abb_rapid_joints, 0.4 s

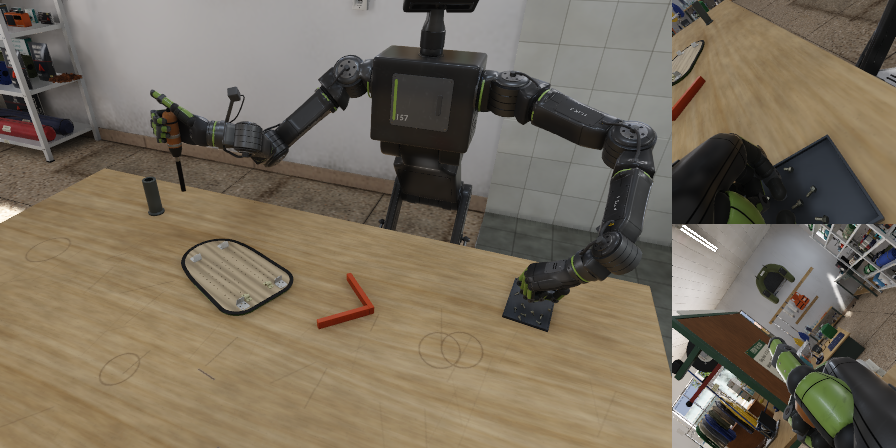R joints 40 38 -20 97 133 86 -32, 579 -504 361, 87 -49 10, -50 -86 11, 0, tips 66 95 80, 21 43 79, 5 37 74, -11 39 75, -30 52 78. L joints 77 62 -100 70 -50 78 83, 419 377 19, -15 2 -99, 10 100 0, 2, tips 18 -35 106, 18 -60 108, 6 -44 74, -10 -41 65, -21 -39 59. Torso joints 364. Base. Camera 1330 255 728, -78 -32 -54, -38 93 0
T_ROB_R: MoveAbsJ [39.7,37.8,-19.8,96.8,133.0,85.6,-32.0], vmax, fine, tool0;
T_ROB_R: g_MoveTo 0.0;
T_ROB_R: Set_thumb [65.5,95.2,79.6];
T_ROB_R: Set_index [21.5,43.2,79.4];
T_ROB_R: Set_middle [5.0,36.9,73.7];
T_ROB_R: Set_ring [-11.2,38.5,75.3];
T_ROB_R: Set_little [-29.9,52.2,77.8];
T_ROB_L: MoveAbsJ [77.0,62.3,-100.1,69.6,-50.1,77.8,82.9], vmax, fine, tool0;
T_ROB_L: g_MoveTo 2.0;
T_ROB_L: Set_thumb [17.6,-34.6,106.0];
T_ROB_L: Set_index [18.4,-59.6,107.8];
T_ROB_L: Set_middle [6.5,-43.6,74.1];
T_ROB_L: Set_ring [-9.8,-41.1,64.6];
T_ROB_L: Set_little [-21.3,-38.8,59.1];
Set_torso [364.3];
Set_base [0.0,0.0,0.0];

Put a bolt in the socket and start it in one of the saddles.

T_ROB_R: MoveAbsJ [39.9,37.8,-19.8,96.9,133.2,85.7,-32.4], vmax, fine, tool0;
T_ROB_R: Set_thumb [64.1,95.4,80.6];
T_ROB_R: Set_index [21.5,42.7,76.0];
T_ROB_R: Set_middle [5.0,37.7,69.7];
T_ROB_R: Set_ring [-11.3,39.5,73.0];
T_ROB_R: Set_little [-29.1,52.0,77.1];
T_ROB_L: MoveAbsJ [76.9,62.6,-100.0,69.8,-49.8,77.0,84.2], vmax, fine, tool0;
T_ROB_L: g_MoveTo 2.8;
T_ROB_L: Set_thumb [17.8,-34.7,106.8];
T_ROB_L: Set_index [18.4,-60.2,107.7];
T_ROB_L: Set_middle [6.4,-43.6,74.2];
T_ROB_L: Set_ring [-9.8,-40.1,65.6];
T_ROB_L: Set_little [-21.0,-38.8,59.2];
Set_base [0.1,0.1,0.0];
